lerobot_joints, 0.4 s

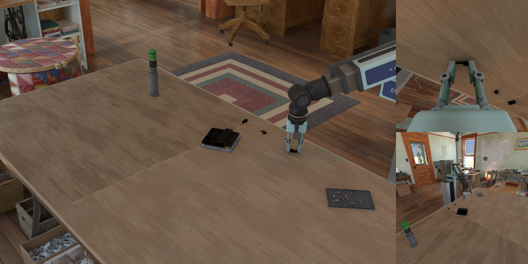R joints 33 71 29 29 -5 -73 108, 447 -277 22, -7 -6 -100, 66 -75 0, 27. Torso joints 685. Base. Camera 1781 723 1040, -56 -66 -50, -76 65 -1
{"j1.pos": 32.6, "j2.pos": 71.3, "j3.pos": 28.7, "j4.pos": 28.7, "j5.pos": -5.0, "j6.pos": -72.8, "j7.pos": 107.5, "grip.pos": 28, "t1.pos": 685.0, "forward.pos": 0.0, "left.pos": 0.0, "turn_left.pos": 0.0}

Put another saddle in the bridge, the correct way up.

{"j1.pos": 24.1, "j2.pos": 70.5, "j3.pos": 44.5, "j4.pos": 44.6, "j5.pos": -21.8, "j6.pos": -81.5, "j7.pos": 119.9, "grip.pos": 24, "t1.pos": 685.0, "forward.pos": 0.0, "left.pos": -0.1, "turn_left.pos": 0.0}
